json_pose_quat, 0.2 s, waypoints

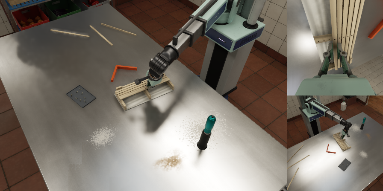R 661 115 57, -5 -35 -93, -11 -93 36, 11. Base. Camera 1202 821 987, -38 -54 -75, -82 58 0
{"arm": {"position": [0.661, 0.115, 0.057], "rotation": [0.181, 0.982, -0.058, -0.014], "gripper": 0.011}, "base": [0.000, 0.000, 0.000]}

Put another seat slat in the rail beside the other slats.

{"arm": {"position": [0.660, 0.116, 0.052], "rotation": [0.181, 0.982, -0.059, -0.013], "gripper": 0.007}}
